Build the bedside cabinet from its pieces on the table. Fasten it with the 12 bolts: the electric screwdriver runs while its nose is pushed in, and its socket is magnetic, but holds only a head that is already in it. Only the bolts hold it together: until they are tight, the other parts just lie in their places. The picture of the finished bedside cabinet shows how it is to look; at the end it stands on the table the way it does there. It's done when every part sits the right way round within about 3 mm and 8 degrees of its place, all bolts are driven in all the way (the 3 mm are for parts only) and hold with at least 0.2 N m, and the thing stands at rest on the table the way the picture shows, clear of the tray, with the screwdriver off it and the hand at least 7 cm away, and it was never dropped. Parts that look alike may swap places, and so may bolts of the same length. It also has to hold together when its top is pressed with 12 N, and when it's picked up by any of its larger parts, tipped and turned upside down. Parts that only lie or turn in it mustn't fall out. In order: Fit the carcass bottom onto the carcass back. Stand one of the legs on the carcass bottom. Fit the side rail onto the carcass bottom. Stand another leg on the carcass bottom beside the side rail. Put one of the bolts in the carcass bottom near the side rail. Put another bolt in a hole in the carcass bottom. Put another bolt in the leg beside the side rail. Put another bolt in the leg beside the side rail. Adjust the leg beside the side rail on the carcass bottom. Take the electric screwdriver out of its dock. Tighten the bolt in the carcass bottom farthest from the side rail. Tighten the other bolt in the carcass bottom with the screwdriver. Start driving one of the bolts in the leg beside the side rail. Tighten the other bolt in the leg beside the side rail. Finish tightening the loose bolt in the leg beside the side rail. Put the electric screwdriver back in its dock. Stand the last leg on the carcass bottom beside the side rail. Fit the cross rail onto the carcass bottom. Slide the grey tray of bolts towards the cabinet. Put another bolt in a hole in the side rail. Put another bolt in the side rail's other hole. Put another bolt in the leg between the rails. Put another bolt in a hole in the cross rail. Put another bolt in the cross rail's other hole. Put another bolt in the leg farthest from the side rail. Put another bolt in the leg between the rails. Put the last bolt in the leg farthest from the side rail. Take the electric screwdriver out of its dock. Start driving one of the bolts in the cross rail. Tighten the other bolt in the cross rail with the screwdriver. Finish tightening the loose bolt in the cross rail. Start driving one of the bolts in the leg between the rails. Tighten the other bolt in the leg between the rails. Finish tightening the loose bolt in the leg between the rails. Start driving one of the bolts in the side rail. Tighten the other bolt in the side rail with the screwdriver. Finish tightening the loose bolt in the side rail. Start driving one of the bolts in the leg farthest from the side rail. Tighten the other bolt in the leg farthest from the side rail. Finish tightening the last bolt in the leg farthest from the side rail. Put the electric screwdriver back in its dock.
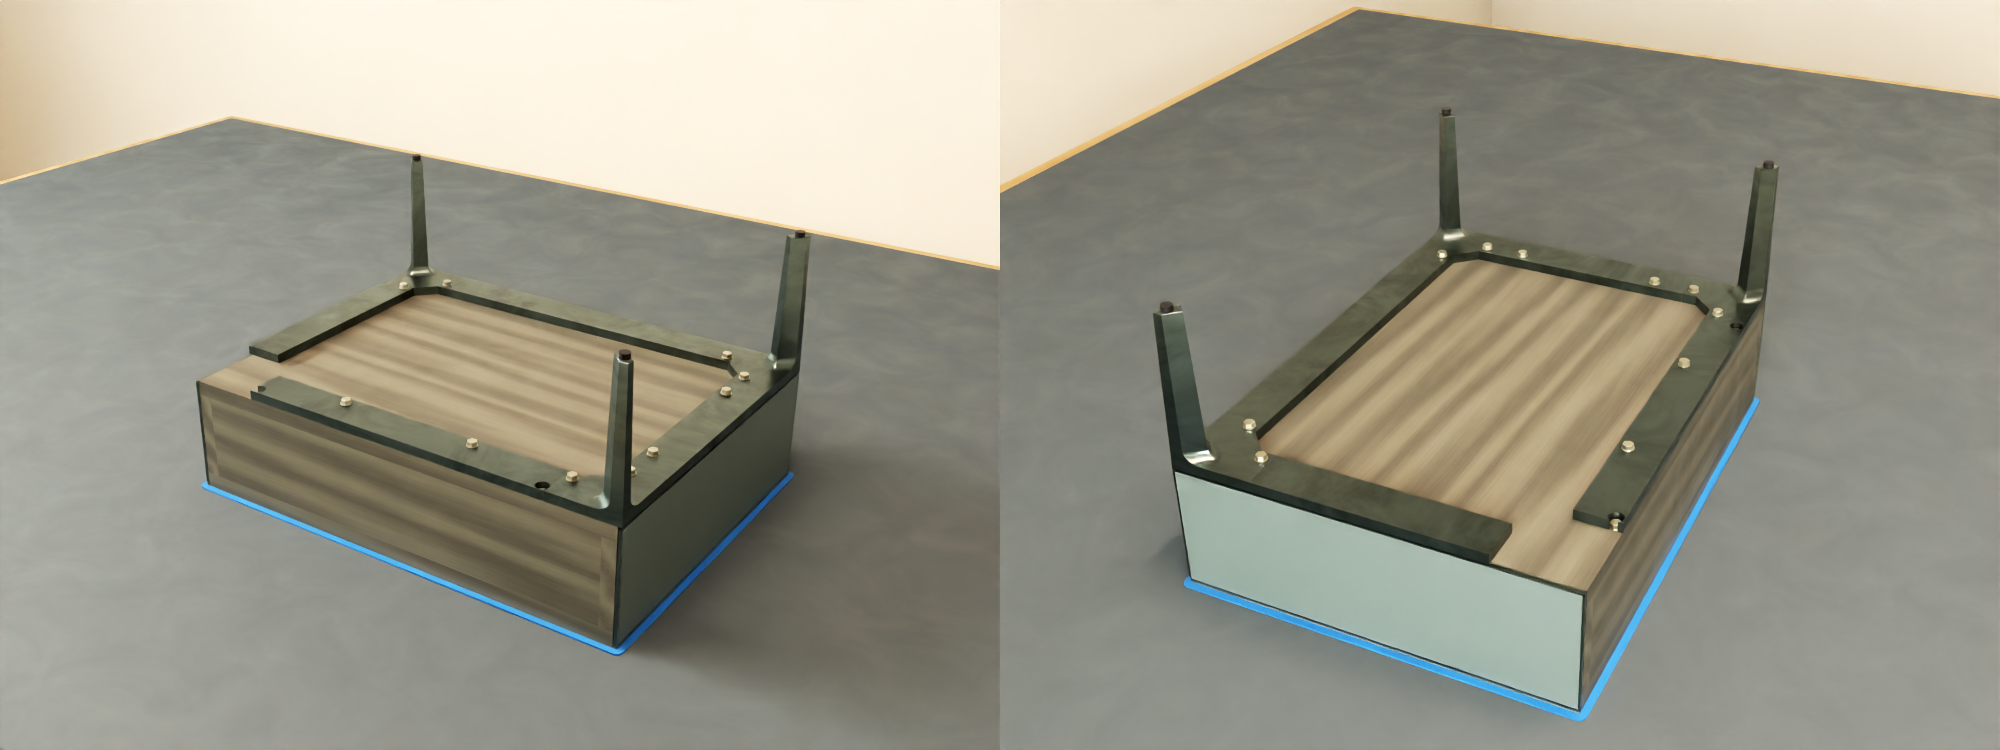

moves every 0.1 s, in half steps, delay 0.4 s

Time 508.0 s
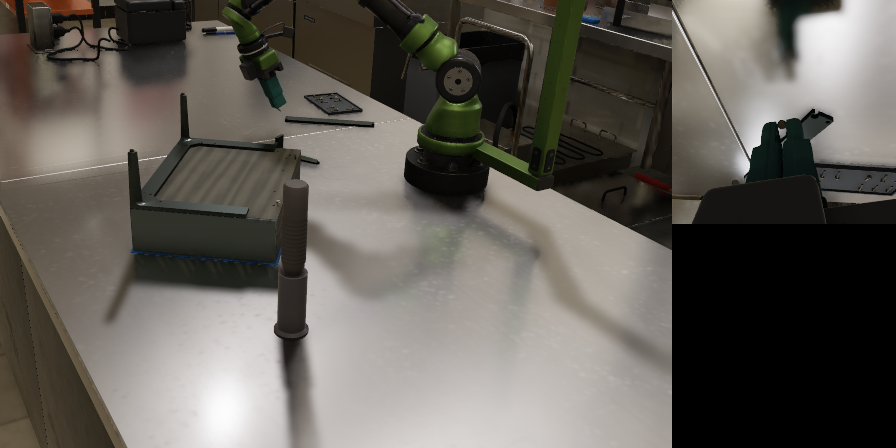C526 R474639676538592509442516580006e504552625

R461476403479484519500
R465476401481484519500
R468474400481482519500e525476474
R470476396481480519500
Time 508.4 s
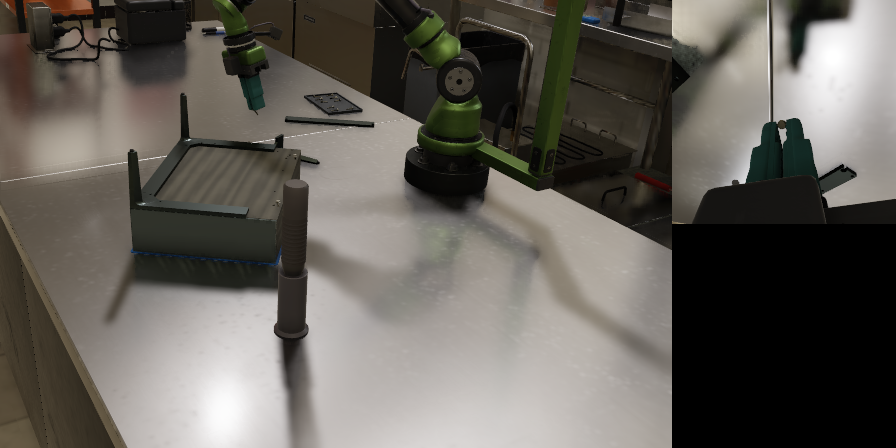C526 R464634655524597497430519569006e509545620

R470476396481480519500
R468474396482482521500
R470480396484482524500
R472490394484482524500
